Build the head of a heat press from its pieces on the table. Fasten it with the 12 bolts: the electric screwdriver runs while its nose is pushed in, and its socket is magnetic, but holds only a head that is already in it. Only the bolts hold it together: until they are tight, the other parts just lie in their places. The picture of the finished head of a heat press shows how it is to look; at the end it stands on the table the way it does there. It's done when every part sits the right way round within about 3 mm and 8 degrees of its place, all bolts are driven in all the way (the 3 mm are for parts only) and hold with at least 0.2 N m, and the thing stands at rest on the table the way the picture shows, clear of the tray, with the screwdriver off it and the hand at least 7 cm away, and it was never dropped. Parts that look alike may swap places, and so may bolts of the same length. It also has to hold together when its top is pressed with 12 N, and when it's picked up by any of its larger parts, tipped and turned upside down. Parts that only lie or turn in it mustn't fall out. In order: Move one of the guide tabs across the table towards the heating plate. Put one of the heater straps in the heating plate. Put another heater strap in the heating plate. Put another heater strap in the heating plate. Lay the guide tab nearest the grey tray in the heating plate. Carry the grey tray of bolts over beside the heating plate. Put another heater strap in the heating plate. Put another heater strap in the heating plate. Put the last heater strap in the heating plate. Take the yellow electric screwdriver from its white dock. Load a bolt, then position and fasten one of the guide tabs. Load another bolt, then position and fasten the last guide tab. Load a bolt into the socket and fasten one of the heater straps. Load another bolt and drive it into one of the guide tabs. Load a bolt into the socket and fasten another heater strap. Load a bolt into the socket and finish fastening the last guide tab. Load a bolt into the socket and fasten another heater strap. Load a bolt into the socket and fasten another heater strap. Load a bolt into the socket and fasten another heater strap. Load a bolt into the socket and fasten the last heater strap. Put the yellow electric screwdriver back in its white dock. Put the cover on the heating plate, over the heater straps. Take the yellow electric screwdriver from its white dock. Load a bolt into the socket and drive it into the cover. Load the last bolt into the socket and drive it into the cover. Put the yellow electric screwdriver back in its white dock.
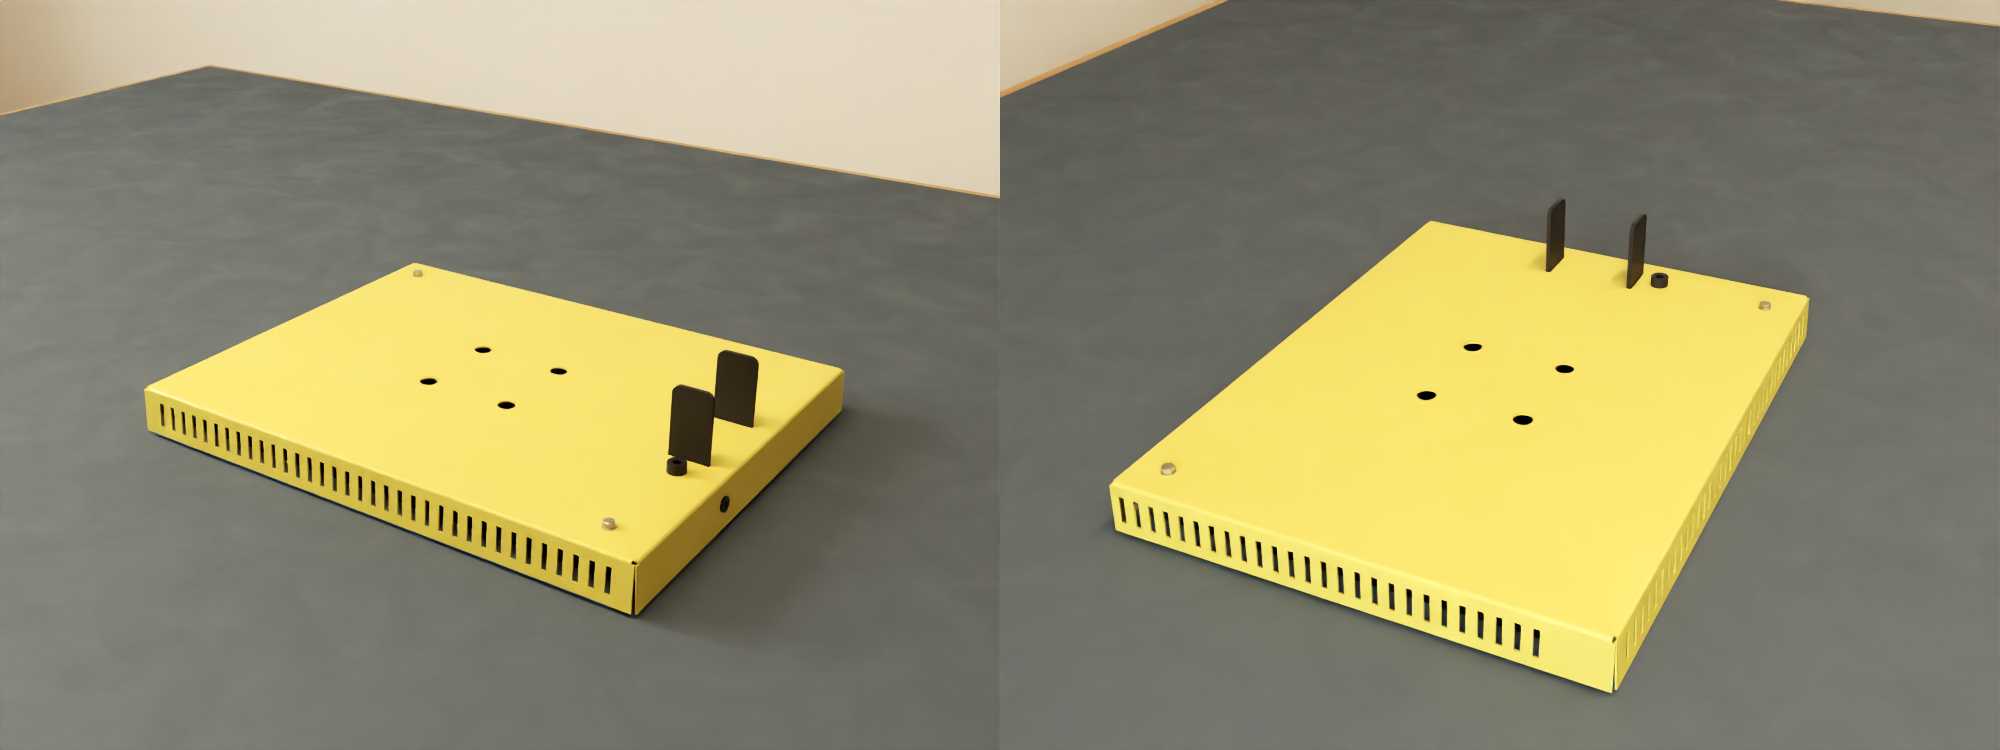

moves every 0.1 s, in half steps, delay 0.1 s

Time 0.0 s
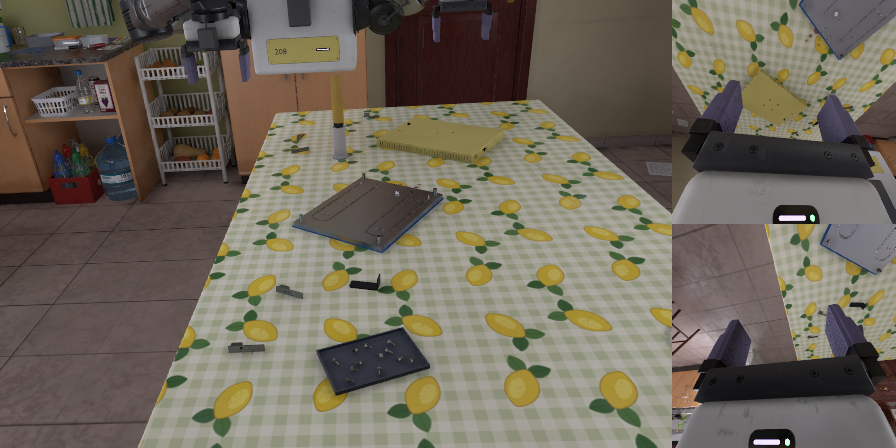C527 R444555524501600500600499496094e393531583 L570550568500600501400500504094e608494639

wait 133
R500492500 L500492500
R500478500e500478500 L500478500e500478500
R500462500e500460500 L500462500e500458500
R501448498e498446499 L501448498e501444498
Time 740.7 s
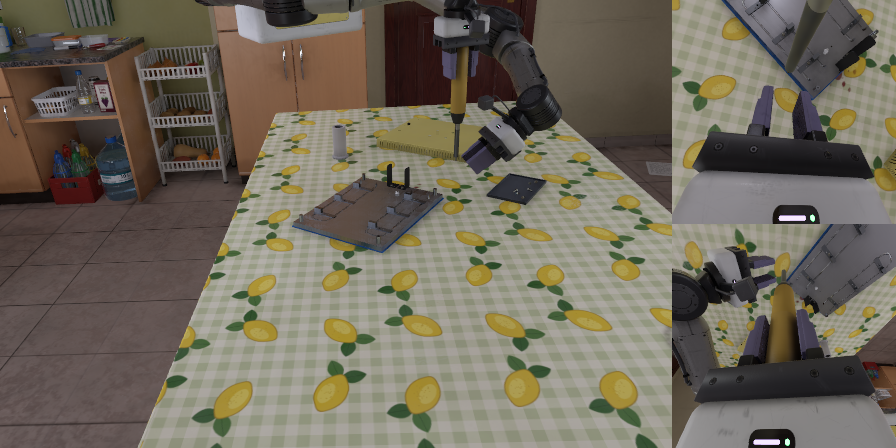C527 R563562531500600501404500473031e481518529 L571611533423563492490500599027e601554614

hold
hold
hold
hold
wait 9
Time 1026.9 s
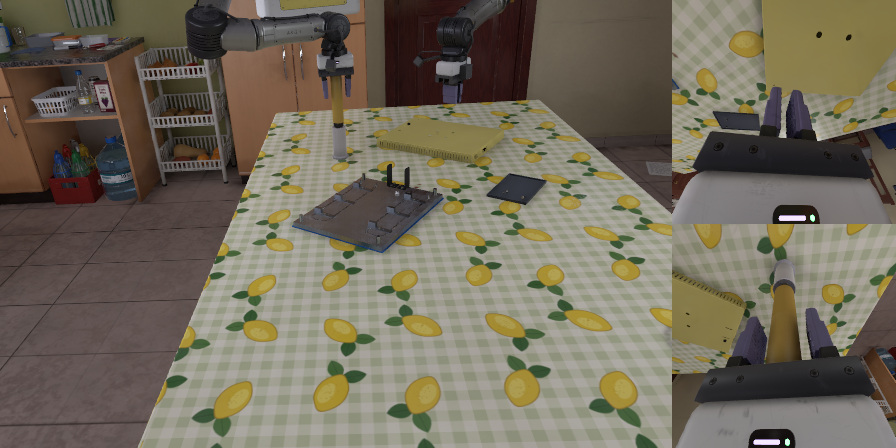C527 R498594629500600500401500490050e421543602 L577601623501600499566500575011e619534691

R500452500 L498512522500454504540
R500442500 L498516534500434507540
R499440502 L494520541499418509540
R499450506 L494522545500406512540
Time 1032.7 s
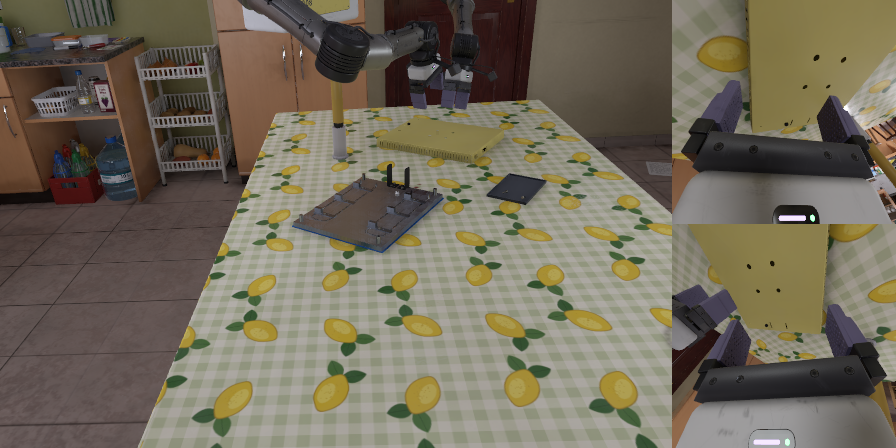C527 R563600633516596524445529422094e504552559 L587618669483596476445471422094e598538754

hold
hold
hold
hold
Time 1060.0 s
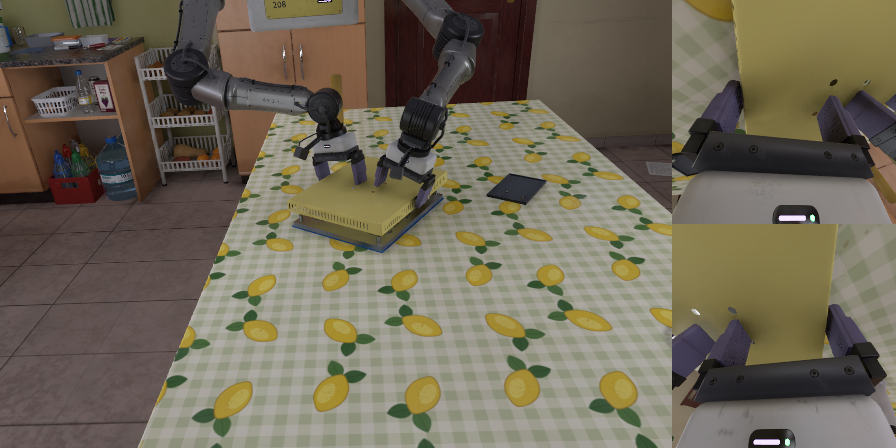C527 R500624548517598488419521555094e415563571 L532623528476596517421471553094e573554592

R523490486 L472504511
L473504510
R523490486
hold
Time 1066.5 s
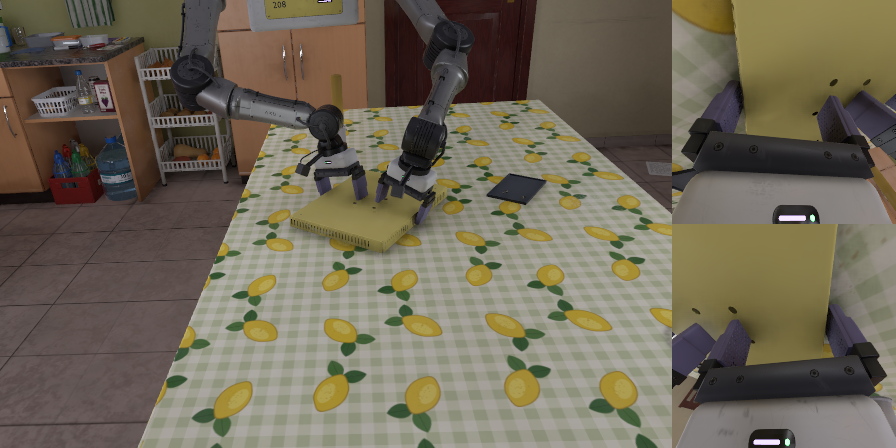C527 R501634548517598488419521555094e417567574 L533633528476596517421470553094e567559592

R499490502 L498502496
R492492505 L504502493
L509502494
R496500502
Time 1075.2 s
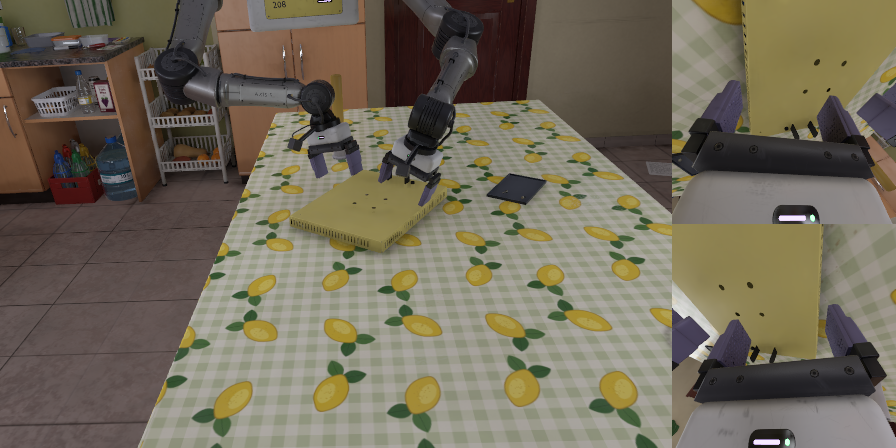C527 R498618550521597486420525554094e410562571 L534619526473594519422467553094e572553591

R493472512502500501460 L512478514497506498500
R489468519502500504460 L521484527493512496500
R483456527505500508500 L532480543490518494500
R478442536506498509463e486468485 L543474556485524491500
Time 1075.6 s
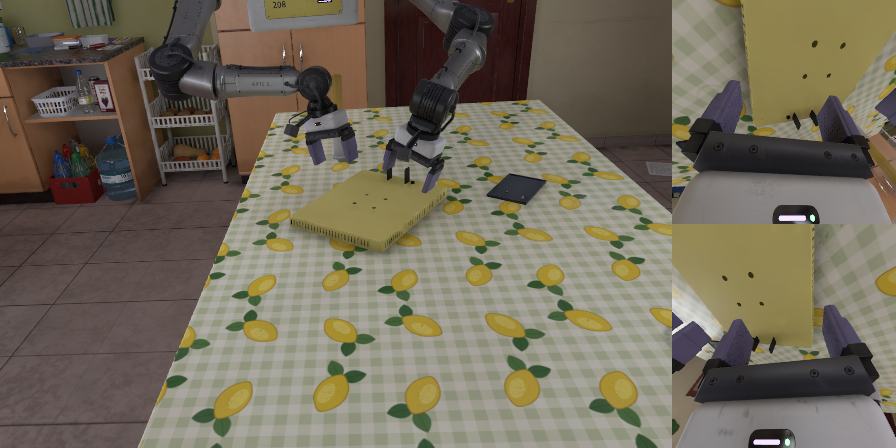C527 R496611552519597487420523555082e407559570 L537614529476596517425471559094e579550593

R473426544508498510500 L554470570484530488500
R469418551509498512500 L556468578483534485500
R465412554509498512500 L557466579484536483500e584462562
R468412553509498512500 L557464576484536483500
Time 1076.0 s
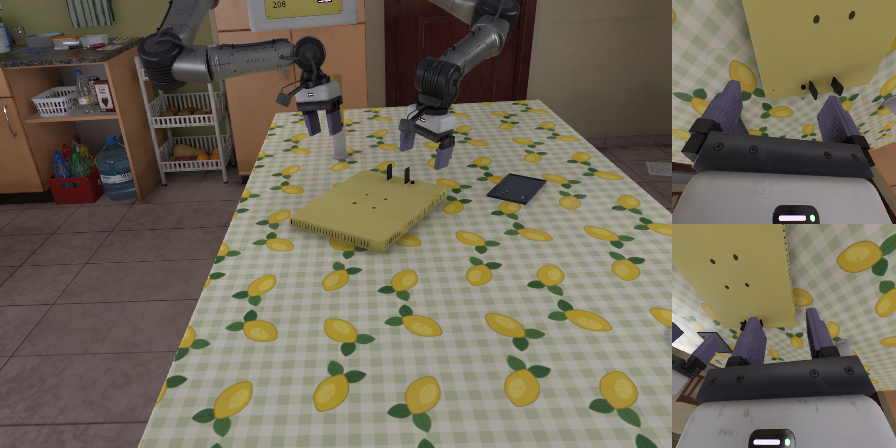C527 R490595562512599492417514555050e404552567 L548608544488599508438486577094e597546605

R470412550509496512500 L549468565489530487500
R471414548509496512500 L539474552493524489500
R473428540509498512500e500452484 L526484534495516492500
R479444531508500510500e502440480 L515490521496510495500
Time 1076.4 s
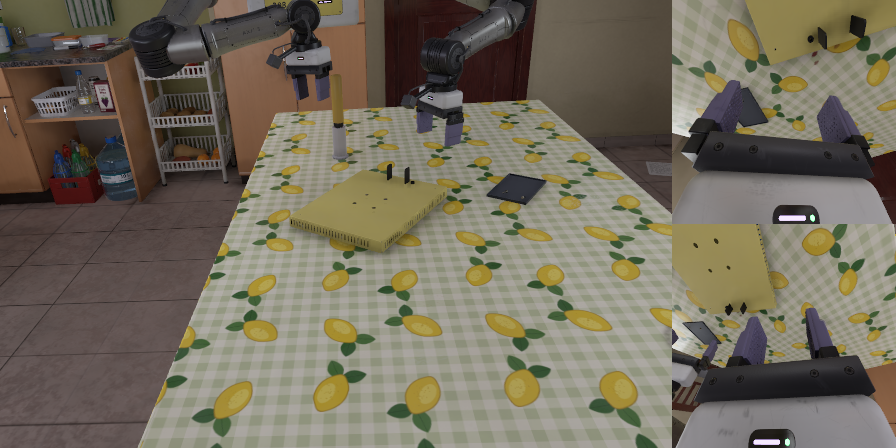C527 R484578572504600498415505553050e402544563 L558601556499600501454498589094e609539616

R488462521505500508500 L507496511
R493476515 L502498504
hold
hold
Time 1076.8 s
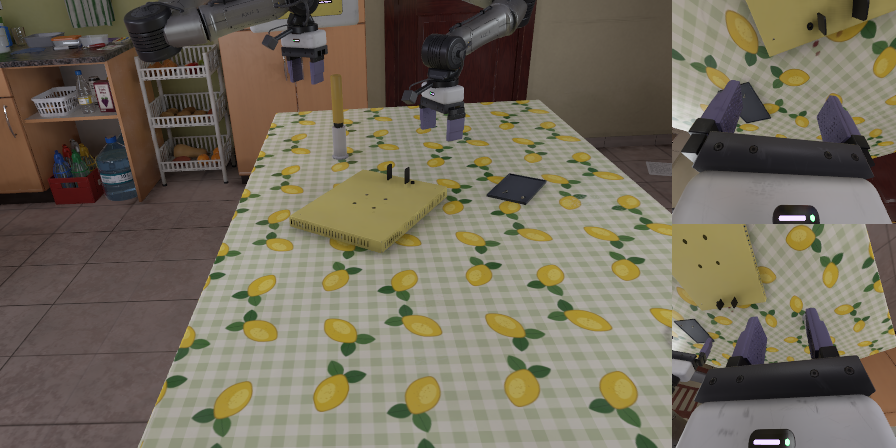C527 R481570577500600500415500553050e403536560 L559600559500600500456500590094e612538619

hold
R500500500
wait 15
B496500502
B485502507
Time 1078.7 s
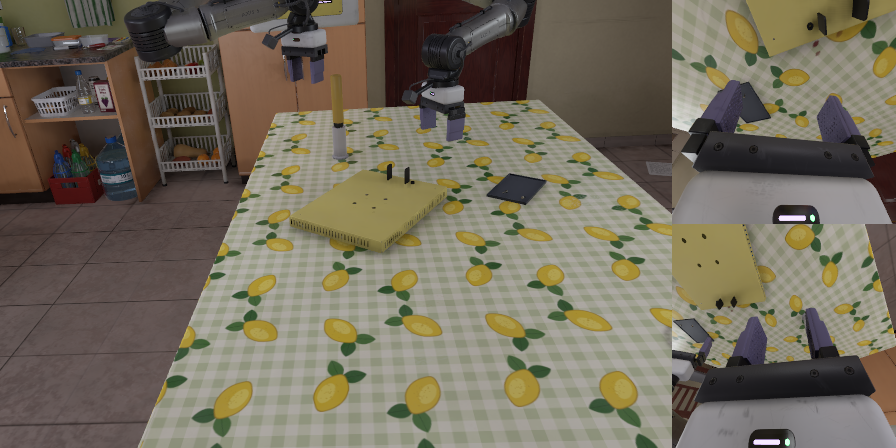C527 R482570577500600501415499553050e403535560 L559600559500600500456500590094e612538619

B471505514
B457507521
B447509527
B440511530
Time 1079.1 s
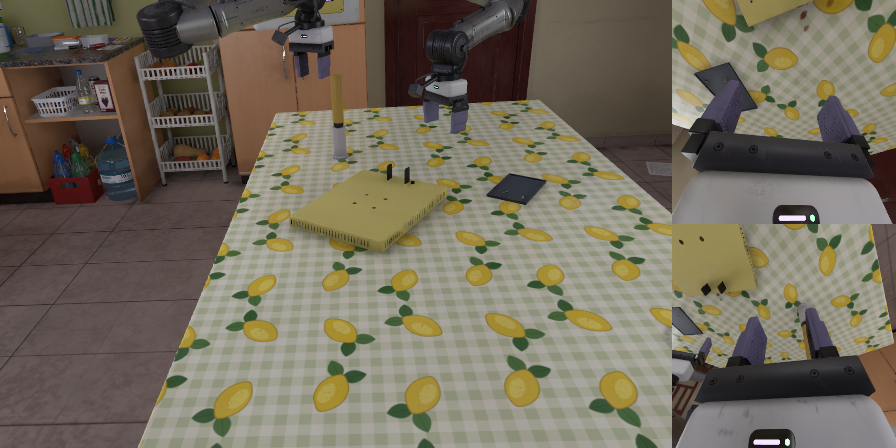C527 R485570587500600501414499550050e407535568 L564600572501600500453500588094e613538634

B439513530
B442514529
B449513526
B459511521
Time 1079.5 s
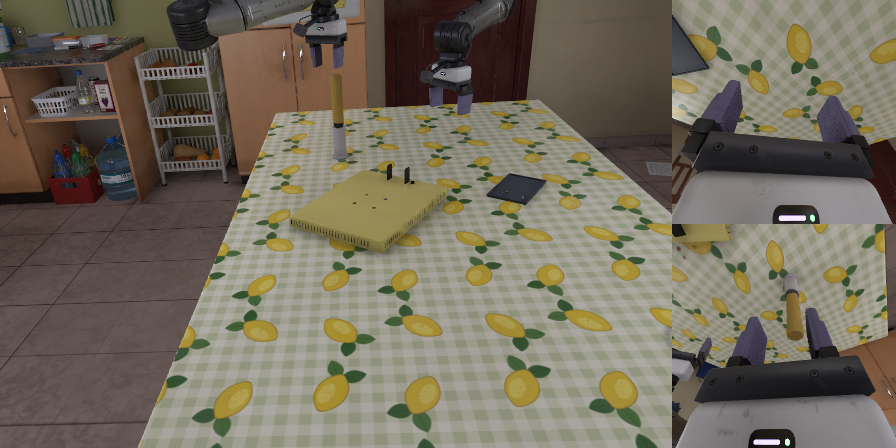C527 R494570618500600501409499542050e417535588 L574600610500600500445500583094e617538672

B472509515
B486505508
hold
hold
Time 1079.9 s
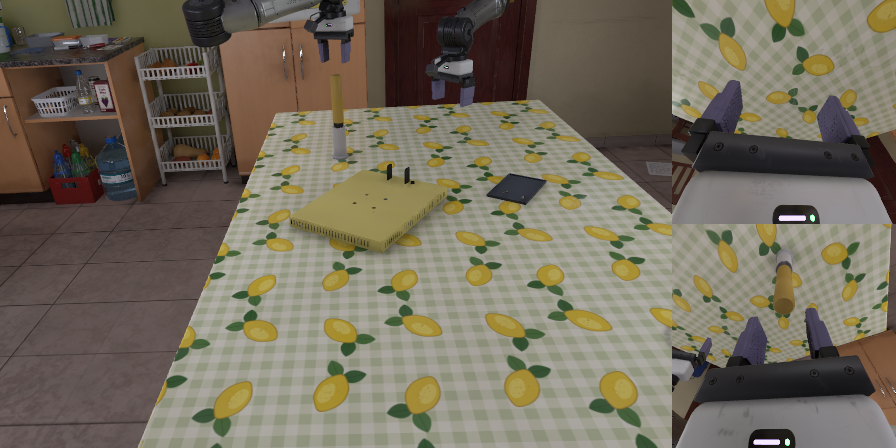C527 R498570630500600501408499538050e423535599 L578601625500600500442500581094e619538693

hold
hold
hold
hold
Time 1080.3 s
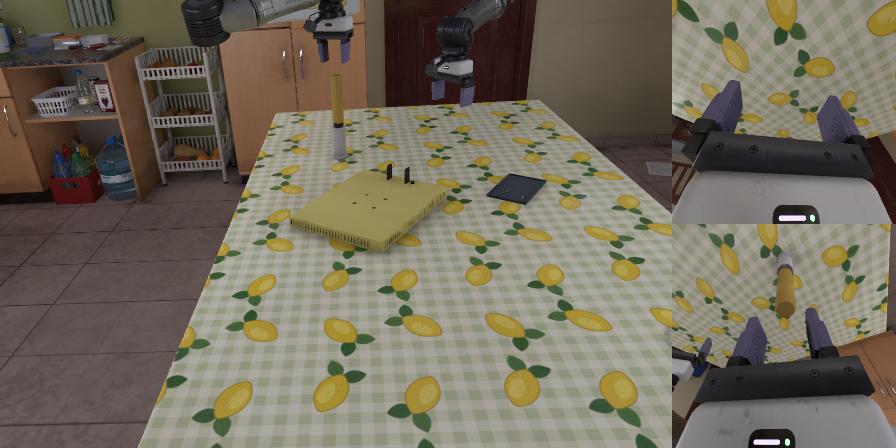C527 R497570628500600501408499538050e423535599 L577600624500600500442500581094e619538692

hold
hold
R500500500
hold
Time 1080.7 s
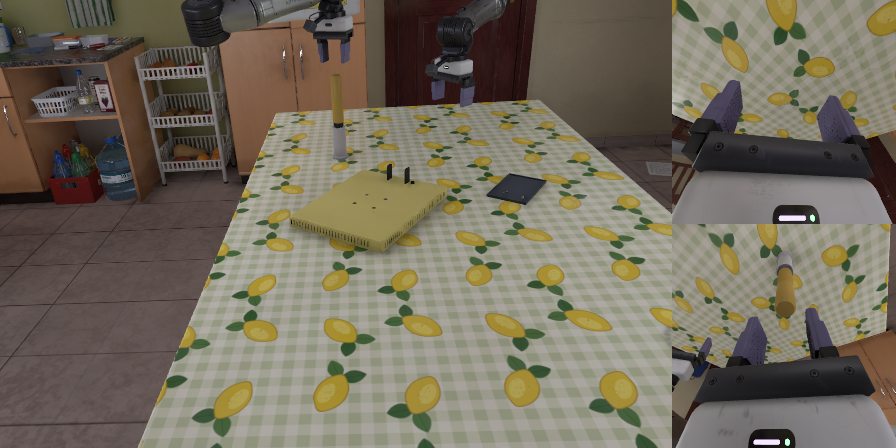C527 R497570628500600500408499538050e423535599 L577600624500600500442500581094e619538692

R500500500
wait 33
R500508500
R500518500
R499534502
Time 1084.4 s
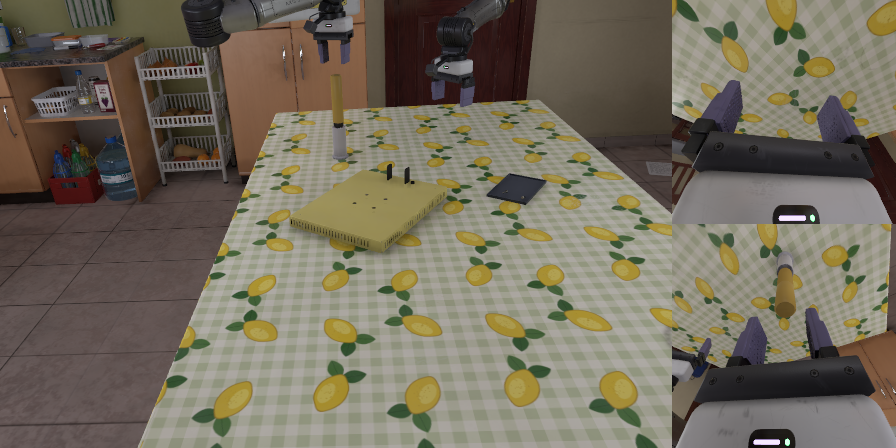C527 R497571628500600500408499538050e423536599 L577600624500600500442500581094e619538692

R500546504
R500552504
R501550503
R501550503
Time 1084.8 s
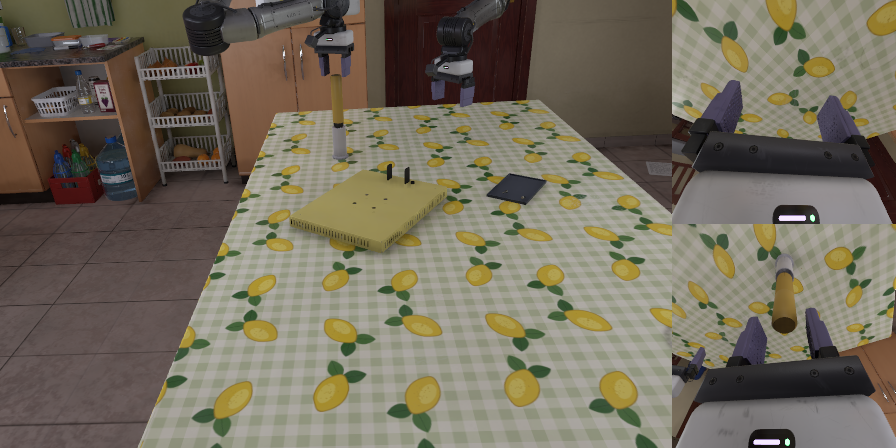C527 R497579629500600501408499538050e422541601 L577600624500600500442500581094e619538692

R499548502
R499546502
R500542500
R501532498
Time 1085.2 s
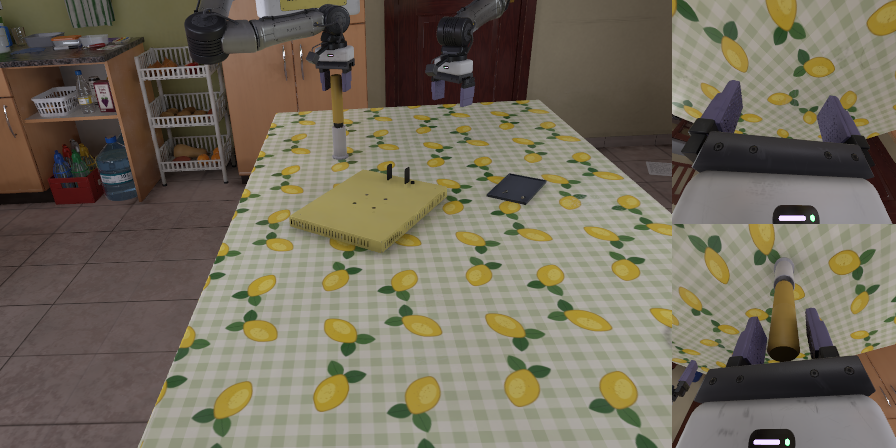C527 R497591629499600501408499538050e421546603 L577600624500600500442500581094e619538692

R499522497
hold
hold
R500500500
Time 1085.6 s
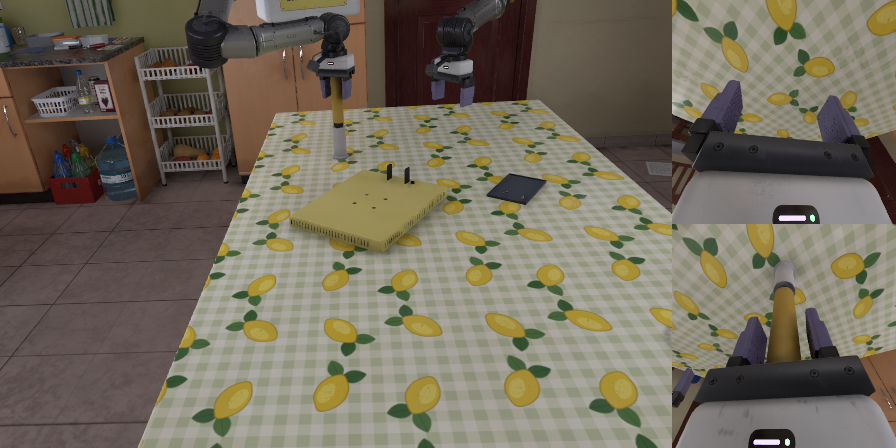C527 R497595629500600501408499538050e420548604 L577600624500600500442500581094e619538692

R500500500500500500460
R500500500500500500460
R500500500500500500460
hold
R500500500500500500460
R500500500500500500466
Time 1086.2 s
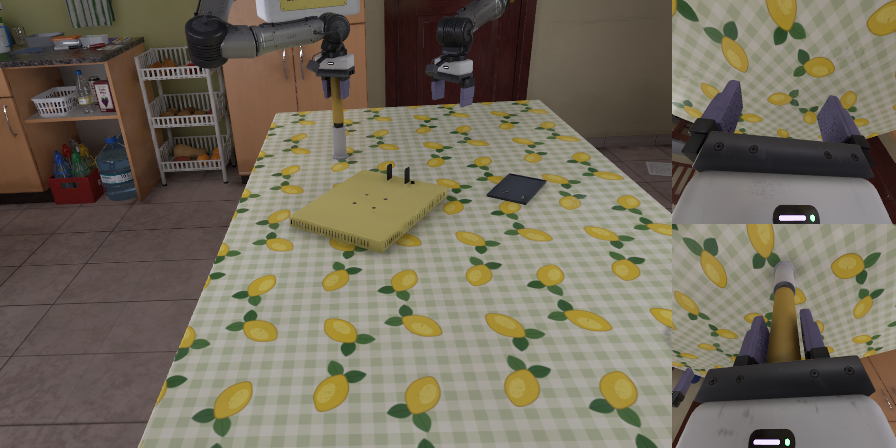C527 R497595629500600501408499538034e420548604 L577600624500600500442500581094e619538692

hold
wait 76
R500496500 L500500500500498500500
R500490500 L499502497500490500500
R500474500 L499506495499480502460
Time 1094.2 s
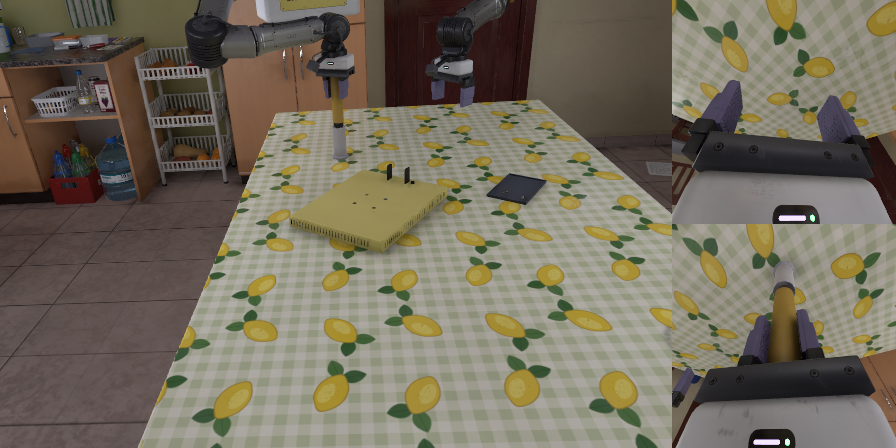C527 R497594629500600501408499538031e420548604 L577600624500600500441500581094e619538692

R501450498 L499512490501464503460
R499426497 L500518488502448504460
R499410497 L498524485501430505500
R498408499 L497530482501418505500
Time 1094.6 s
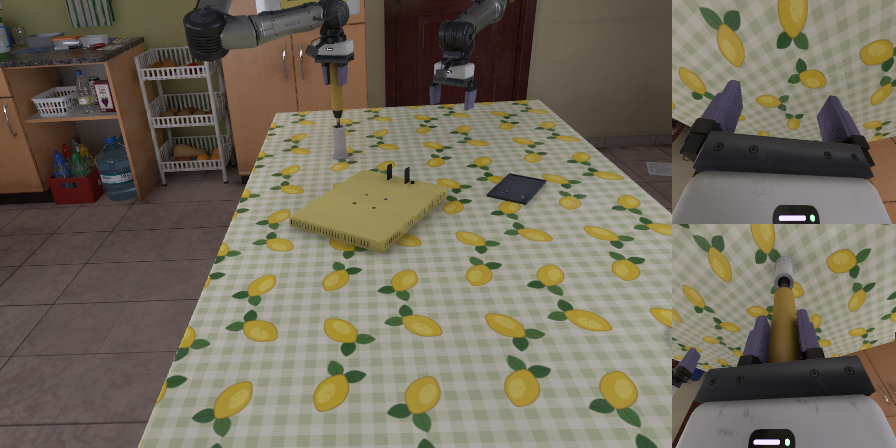C527 R497583629500600500408499538031e421544602 L577603622498600501419498559092e617540691

R499418502 L498532480503410507460
R501432498e509440485 L499532478505406508460e486524489
R508452491500498500500e507438485 L499532478506406506460
R512468477500494500500 L500532477506406506464
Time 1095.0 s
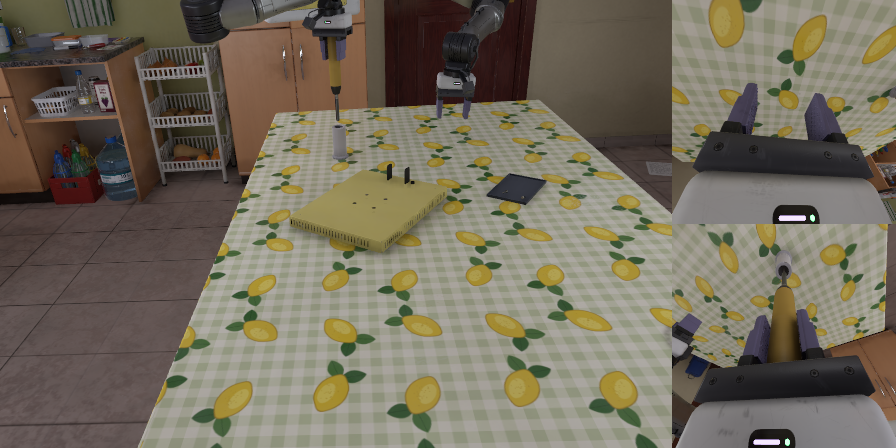C527 R497567629500600500408499538031e423533599 L576610618493600501400493498056e615546690

R517480461500488500500 L499534478509406505500
R523484443500482500500 L498534480510406506500
R528480426500476500500 L499532478510406506500
R532476412500472500500 L500530477510408506500e481522489
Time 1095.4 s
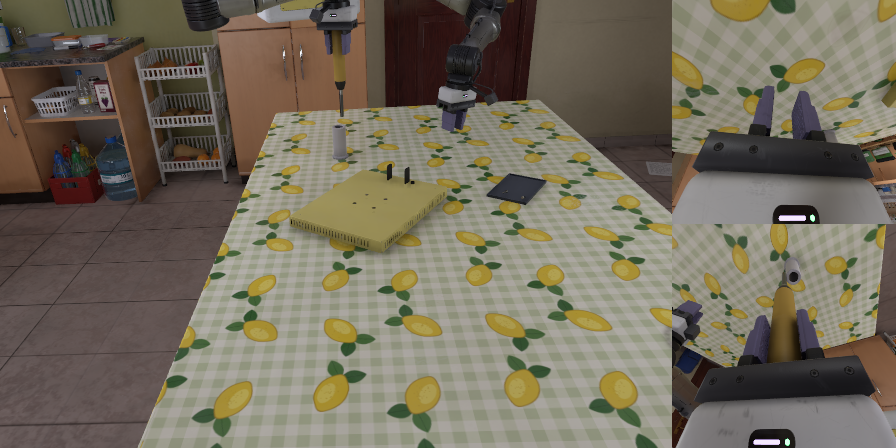C527 R501563620499600501404499528031e424527597 L576617614488599501425491435024e610551687

R536474405498470499500 L499530478510412506500
R537476401498470499500 L499528483511418505500
R538478402498470499500 L499524486511432505500
R536478410498472499500 L500518488508448502500
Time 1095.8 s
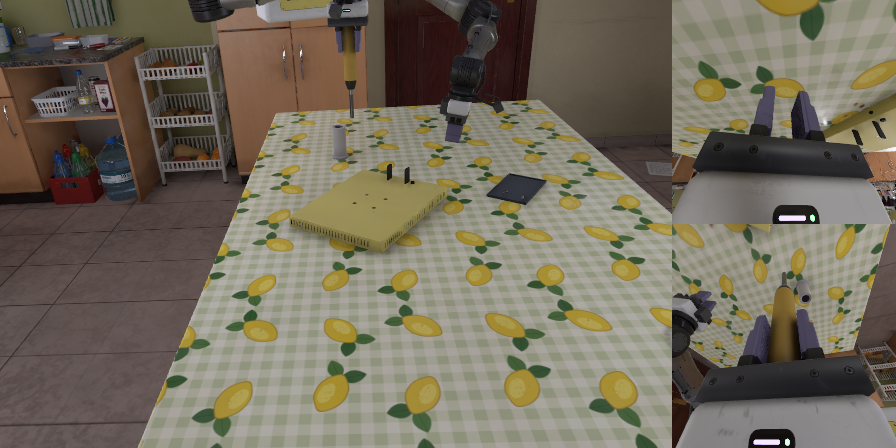C527 R508559600499600501400499507031e427522597 L575623609484599500477496403024e606557685

R532482424498476499500 L502512492505466503500
R525486443500482500500 L502508497503480502500
R518490462500488500500
R511494478
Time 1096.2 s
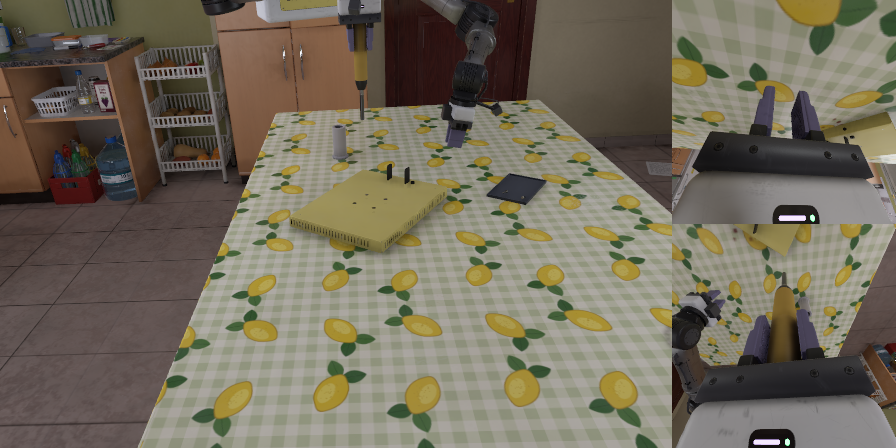C527 R514556586499600500400499493031e434519597 L576626608482598500499500400024e604559684

R503498490498498499500 L500498500498500499500
R501498498
L500500500
hold
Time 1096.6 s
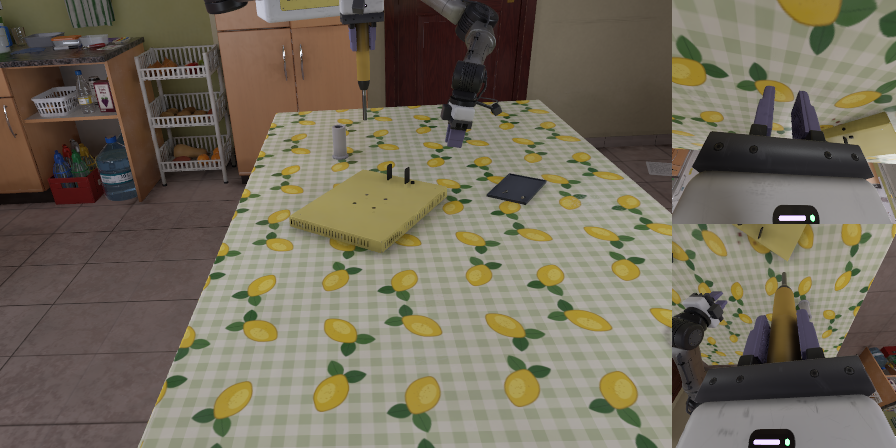C527 R516555583499600500401499490031e436518597 L575626608482598500500499400024e604559684

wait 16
B503499501
B511496504
B523492508
B535488512
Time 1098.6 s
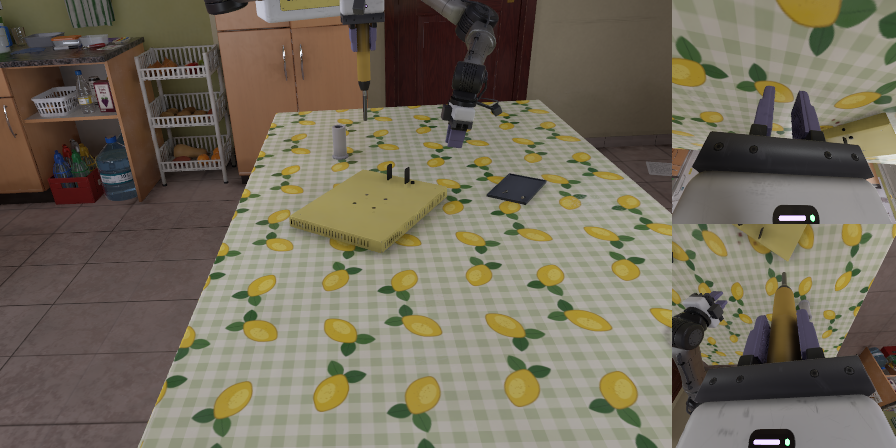C527 R516555582499600500401499489031e436518595 L576626608482598500500500400024e604559683

B545485515
B553481518
B558478521
B562476522
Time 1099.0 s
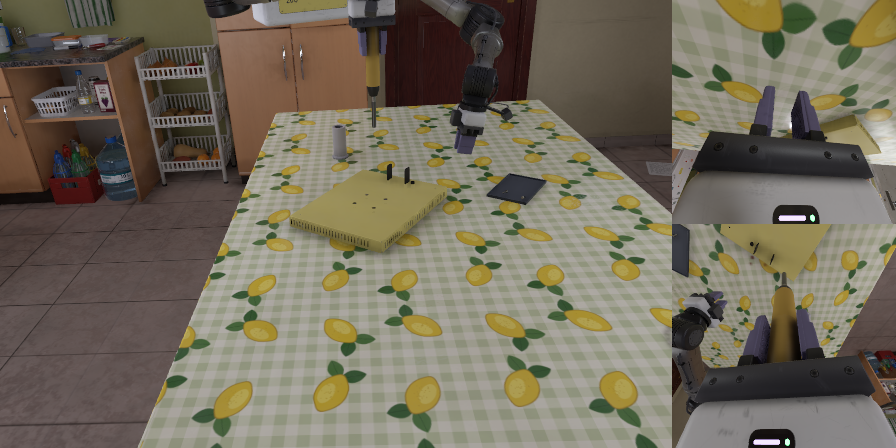C527 R522555565499600500401499485031e441518575 L580626593482598499504499400024e605559670

B563475522
B562474522
B558475521
B552476520
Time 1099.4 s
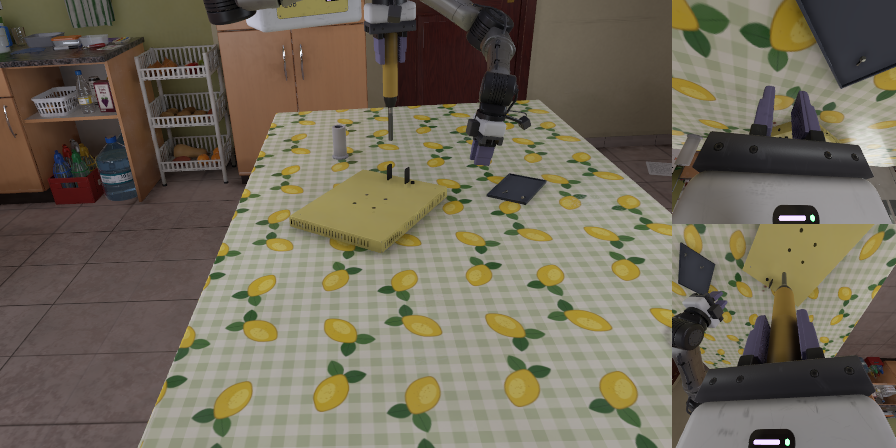C527 R530555540499600500402499479031e449518545 L587625571482598497511499401024e606559650

B544478517
B536482514
B526487509
B515492505
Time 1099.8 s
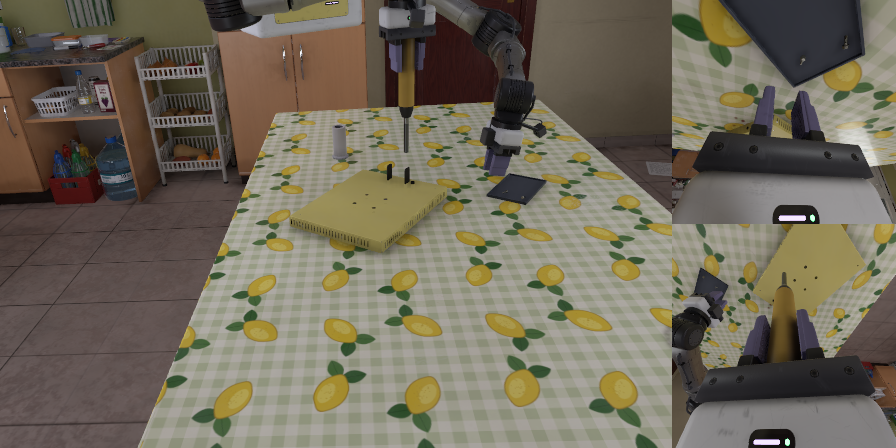C527 R535555523499600500403499474031e455518522 L591625556482598497515499401024e607559635

hold
hold
hold
hold
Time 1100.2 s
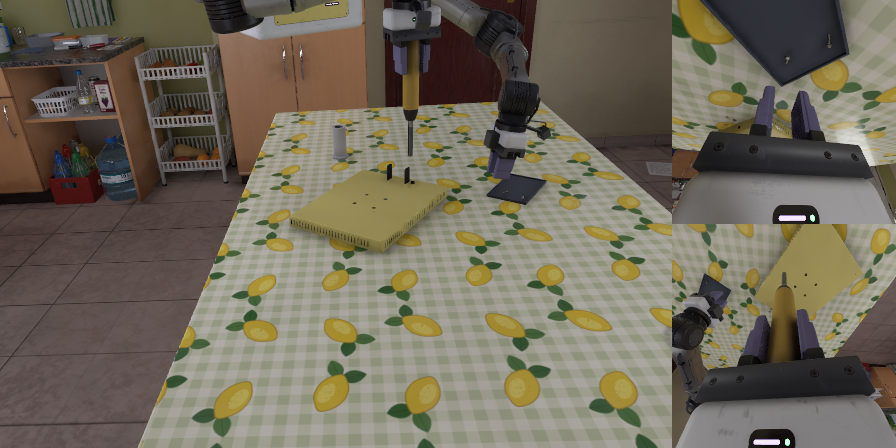C527 R537555518499600500404499473031e456518518 L592626552482598497516500401024e607559632

hold
hold
hold
hold
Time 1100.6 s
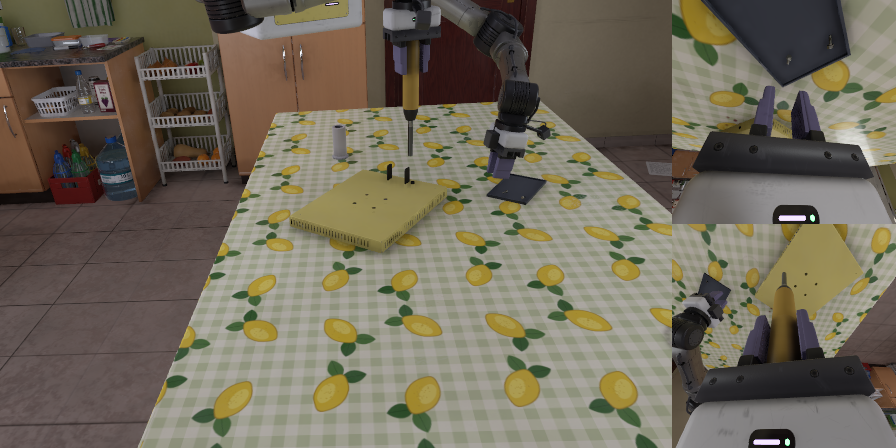C527 R537555518499600500404499473031e456518518 L592626552482598497516499401024e607559632

hold
hold
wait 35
R502498501 L500502500
R504498500 L503508499
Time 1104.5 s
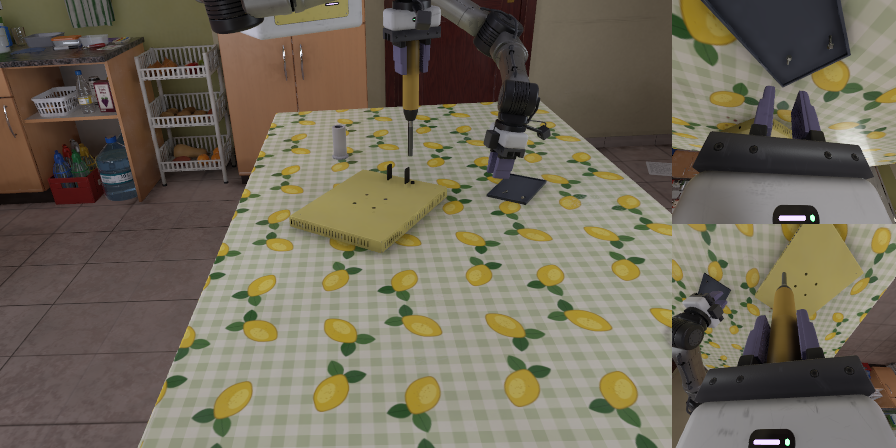C527 R537555518499600500404499473031e456518518 L592626552482598497516499401024e607559632

R506498501 L503516499
L503524499
L500528500
L500522500
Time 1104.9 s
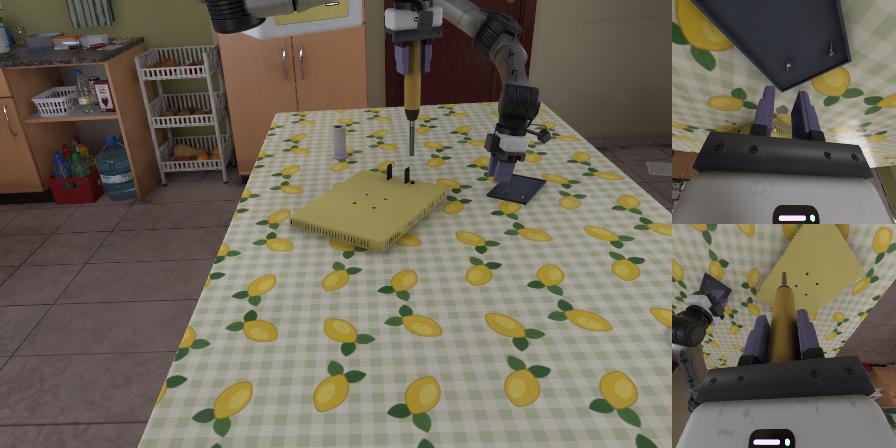C527 R538555518499600500404499473031e457518518 L592629552482598497516499401024e606560632

R500498500 L500514500
hold
hold
hold
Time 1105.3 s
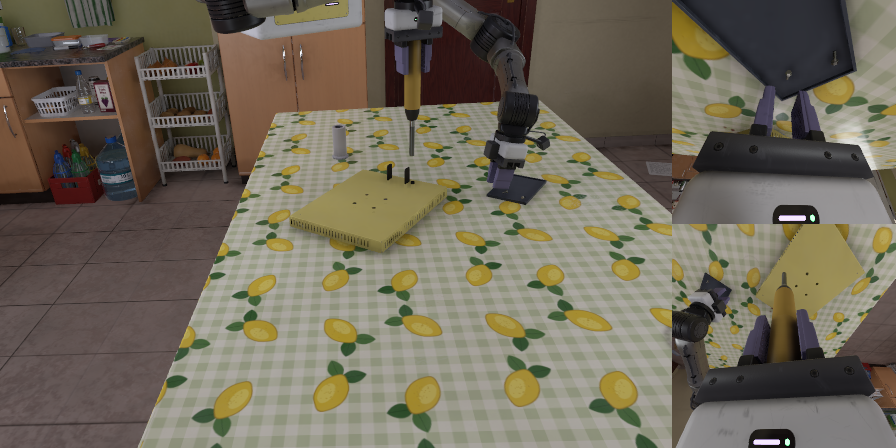C527 R538555518499600500404499473031e457518518 L592632552482598497516500401024e605562631

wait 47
L500500500500500500485
L501502498500498500500
L501506498
L501508498500496500500
L501508498500496500500
